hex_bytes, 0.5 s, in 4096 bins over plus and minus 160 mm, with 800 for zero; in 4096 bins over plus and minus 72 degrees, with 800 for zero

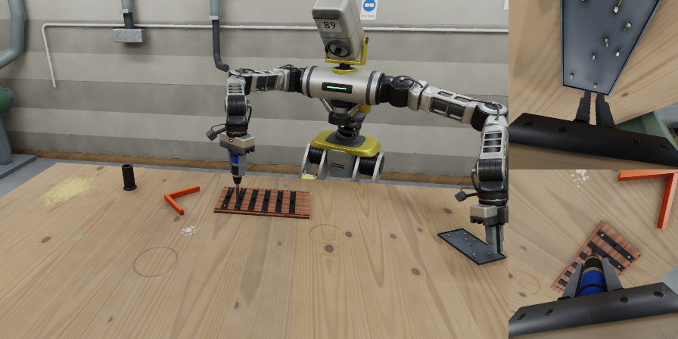R -51 480 1080, 0 100 0, -70 0 71, 32. L 645 589 828, 11 94 -32, 94 0 33, 11. Base. Camera 623, 0 40 91, 100 -1 0

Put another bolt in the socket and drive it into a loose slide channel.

80D7F9851800800800CDD800800800800800800F09800800800
